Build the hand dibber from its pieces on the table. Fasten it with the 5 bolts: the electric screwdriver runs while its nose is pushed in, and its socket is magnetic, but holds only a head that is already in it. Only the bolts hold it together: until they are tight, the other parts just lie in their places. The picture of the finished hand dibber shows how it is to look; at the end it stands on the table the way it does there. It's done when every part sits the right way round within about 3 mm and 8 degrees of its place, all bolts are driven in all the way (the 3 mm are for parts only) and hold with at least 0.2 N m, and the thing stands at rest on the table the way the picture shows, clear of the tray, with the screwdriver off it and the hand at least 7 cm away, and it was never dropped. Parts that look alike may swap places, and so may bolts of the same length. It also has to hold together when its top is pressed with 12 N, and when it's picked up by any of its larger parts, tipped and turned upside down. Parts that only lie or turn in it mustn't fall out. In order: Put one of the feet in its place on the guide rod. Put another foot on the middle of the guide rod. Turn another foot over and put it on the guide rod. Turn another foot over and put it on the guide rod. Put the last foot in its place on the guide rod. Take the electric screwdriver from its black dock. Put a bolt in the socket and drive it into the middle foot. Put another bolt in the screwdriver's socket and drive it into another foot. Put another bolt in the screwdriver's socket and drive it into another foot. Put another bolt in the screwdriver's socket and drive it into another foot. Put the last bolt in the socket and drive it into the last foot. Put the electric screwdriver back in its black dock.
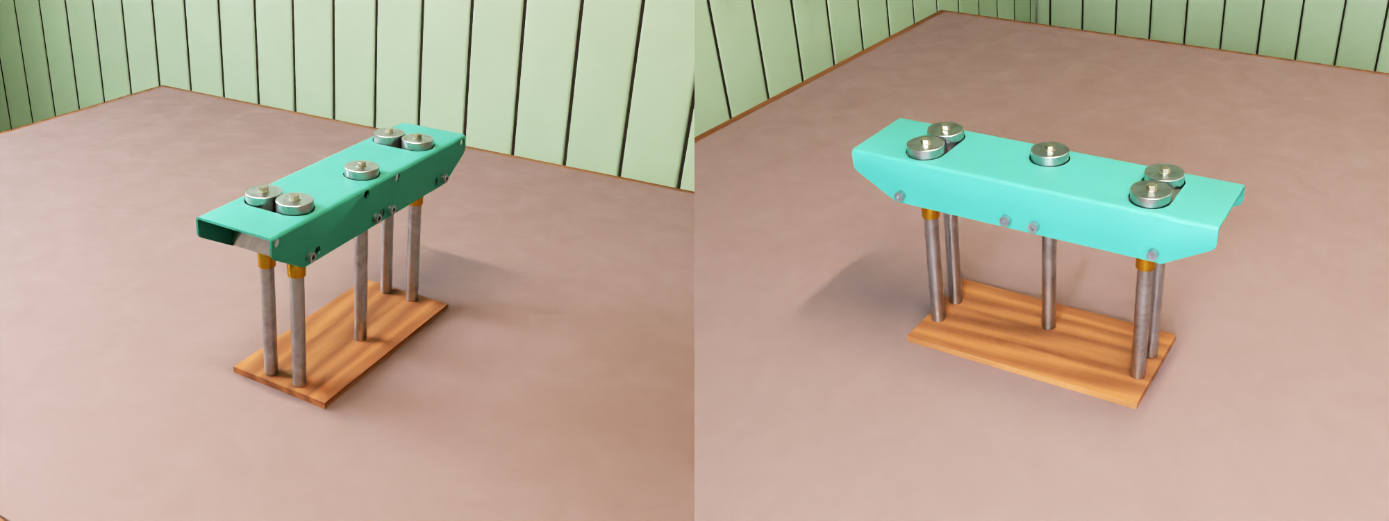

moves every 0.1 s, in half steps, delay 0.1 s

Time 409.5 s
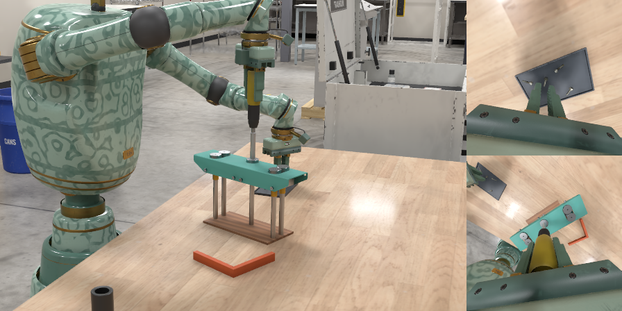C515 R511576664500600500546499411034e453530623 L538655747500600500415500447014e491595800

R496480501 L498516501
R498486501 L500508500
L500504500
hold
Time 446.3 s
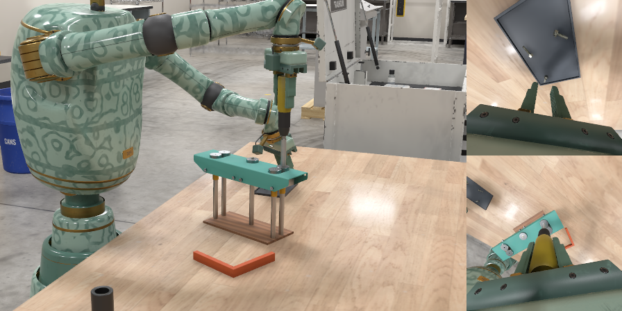C515 R528578647502600500546499411034e459535631 L546650752534591522447500585026e487600800

hold
R500512500500502500500
R497510499500502500500
R499510498
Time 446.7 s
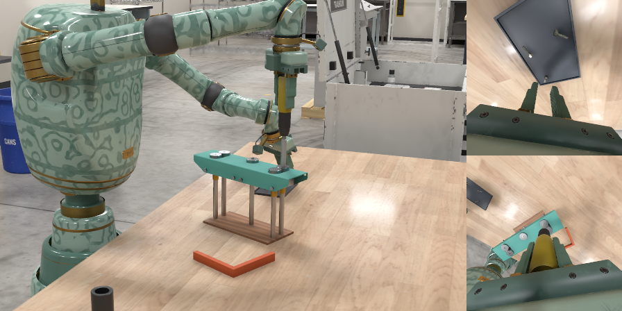C515 R528578647501600500545499411034e459535632 L546650752534591522447500585026e487600800

hold
R500512500500502500500
hold
R500500500500500500500
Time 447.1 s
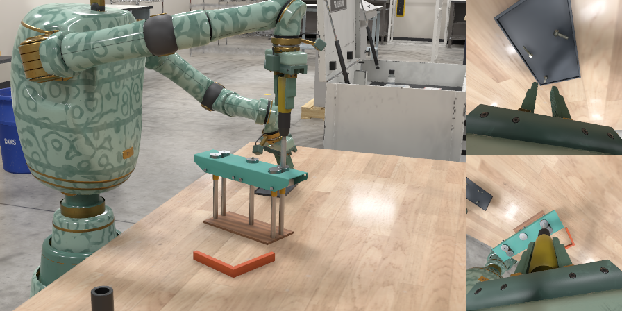C515 R528578647501600500545499411034e459535631 L546650752534591522447500585026e487600800

hold
hold
hold
R499504498
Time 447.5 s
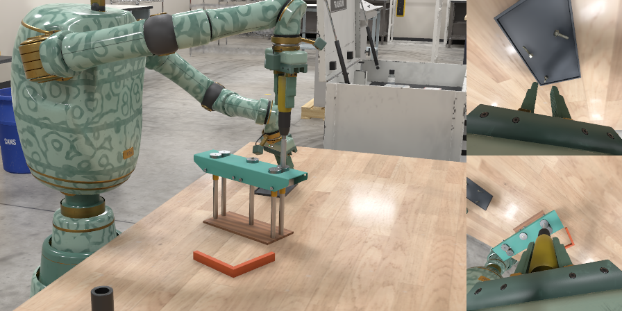C515 R528577647501600500546499411034e459535632 L546650752534591522447500585026e487600800

R499502498
hold
hold
R500504500
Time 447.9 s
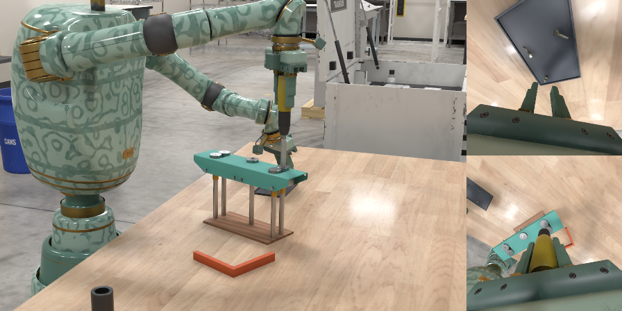C515 R528577647501600500546499411034e459535631 L546650752534591522447500585026e487600800

hold
hold
hold
hold
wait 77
